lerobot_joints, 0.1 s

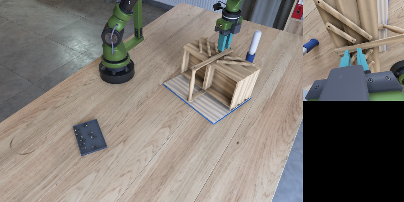R joints -31 26 -10 79 -22 90 14, 429 187 971, 0 0 -100, -34 -94 0, 20. Camera 708 -728 1533, -41 59 -69, 82 57 1
{"j1.pos": -30.7, "j2.pos": 26.5, "j3.pos": -10.1, "j4.pos": 78.8, "j5.pos": -22.1, "j6.pos": 89.6, "j7.pos": 14.1, "grip.pos": 21}

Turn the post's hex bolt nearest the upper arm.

{"j1.pos": -31.1, "j2.pos": 30.3, "j3.pos": -7.6, "j4.pos": 72.7, "j5.pos": -23.4, "j6.pos": 92.4, "j7.pos": 7.1, "grip.pos": 21}
